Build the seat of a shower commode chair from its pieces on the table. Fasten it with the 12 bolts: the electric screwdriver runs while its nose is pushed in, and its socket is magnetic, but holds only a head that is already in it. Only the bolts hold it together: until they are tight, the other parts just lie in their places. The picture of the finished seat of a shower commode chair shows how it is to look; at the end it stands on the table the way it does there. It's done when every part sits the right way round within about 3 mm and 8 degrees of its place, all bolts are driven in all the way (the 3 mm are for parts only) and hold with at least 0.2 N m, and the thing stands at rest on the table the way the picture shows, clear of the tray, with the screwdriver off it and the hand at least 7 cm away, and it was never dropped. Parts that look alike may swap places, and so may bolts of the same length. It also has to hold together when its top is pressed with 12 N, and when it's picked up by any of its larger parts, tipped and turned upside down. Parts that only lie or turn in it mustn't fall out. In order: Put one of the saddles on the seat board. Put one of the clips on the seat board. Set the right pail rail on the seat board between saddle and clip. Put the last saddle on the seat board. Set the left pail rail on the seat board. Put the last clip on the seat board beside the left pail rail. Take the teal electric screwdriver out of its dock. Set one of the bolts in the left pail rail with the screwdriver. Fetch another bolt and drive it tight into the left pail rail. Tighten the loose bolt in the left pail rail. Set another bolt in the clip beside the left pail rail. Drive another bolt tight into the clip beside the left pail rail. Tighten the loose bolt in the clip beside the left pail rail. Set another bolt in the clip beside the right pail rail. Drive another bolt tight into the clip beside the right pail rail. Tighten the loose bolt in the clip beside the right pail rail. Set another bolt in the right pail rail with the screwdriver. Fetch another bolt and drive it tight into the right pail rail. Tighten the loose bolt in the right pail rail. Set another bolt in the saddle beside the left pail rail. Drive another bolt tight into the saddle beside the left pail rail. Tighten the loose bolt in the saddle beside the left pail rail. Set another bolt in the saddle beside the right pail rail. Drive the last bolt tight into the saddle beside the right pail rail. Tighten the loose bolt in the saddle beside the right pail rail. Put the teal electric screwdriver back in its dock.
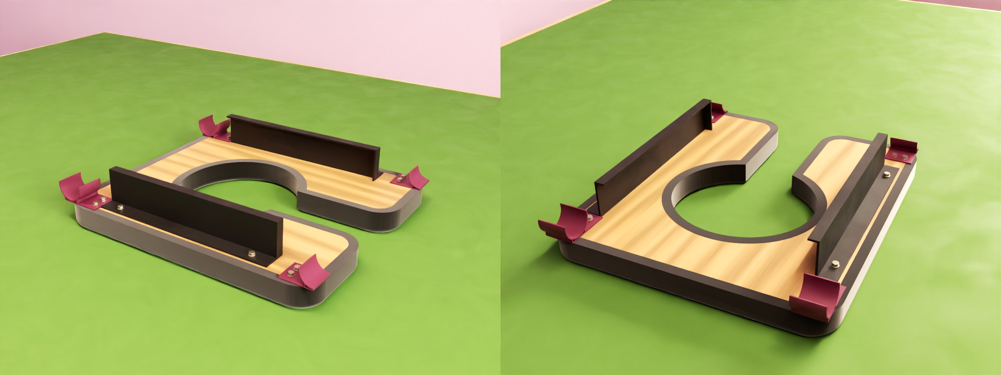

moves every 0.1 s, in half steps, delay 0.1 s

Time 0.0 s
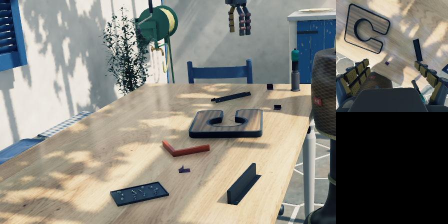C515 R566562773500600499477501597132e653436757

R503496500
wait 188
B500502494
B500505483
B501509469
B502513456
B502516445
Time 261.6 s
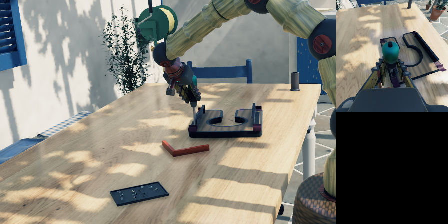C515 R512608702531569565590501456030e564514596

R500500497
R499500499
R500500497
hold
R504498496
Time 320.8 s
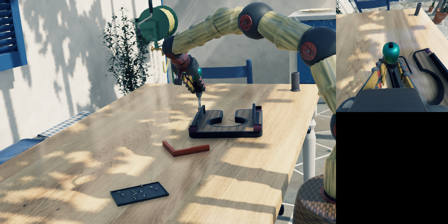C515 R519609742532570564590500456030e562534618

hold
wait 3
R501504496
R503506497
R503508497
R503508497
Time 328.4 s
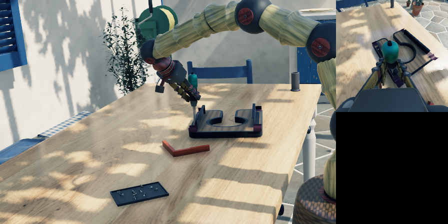C515 R512607702547570554576500434030e558528601

hold
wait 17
R501496499503500500500
R501498499504500498500
R500500497506500497500
R501500496
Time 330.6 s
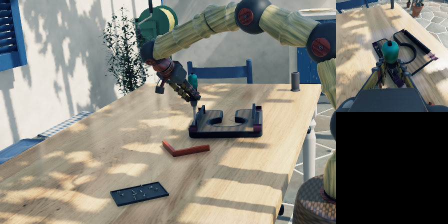C515 R512607702547569555576501434030e558528600

R501500496503500500500
R503500497
R503504497
R501506499
R501508499
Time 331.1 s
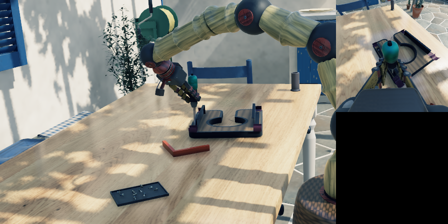C515 R512608702547568556576502434030e557529600

R503508497
R503508497
R506508497
R504510496
R504510496
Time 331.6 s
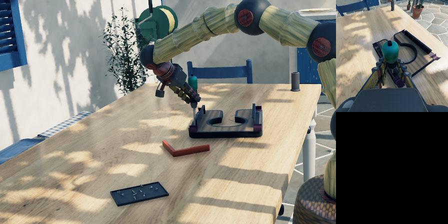C515 R512609702548567557576502435030e557529600

hold
R506512497
hold
R504512496
R506508497
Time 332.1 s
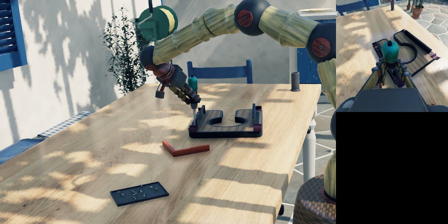C515 R512610702548567557576502435030e557529600

R506510497
hold
hold
hold
hold
